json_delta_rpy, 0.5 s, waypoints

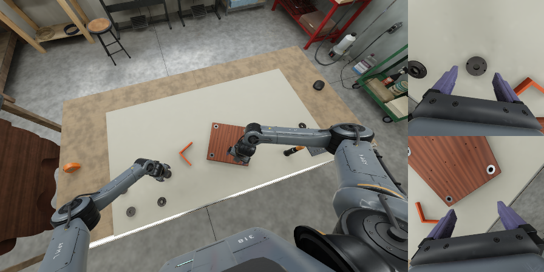R 321 -249 228, 0 0 -100, -77 -64 0, 94. L 386 205 65, 0 0 -100, 77 -64 0, 80. Base. Camera 213 -17 1023, 35 -11 -93, -30 -95 0

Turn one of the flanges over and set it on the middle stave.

{"right": {"position": {"x": 0.0, "y": -0.1, "z": 0.0}}, "left": {"position": {"x": 0.8, "y": -1.2, "z": -48.6}, "rotation": {"roll": -0.1, "pitch": 0.0, "yaw": 0.0}}}
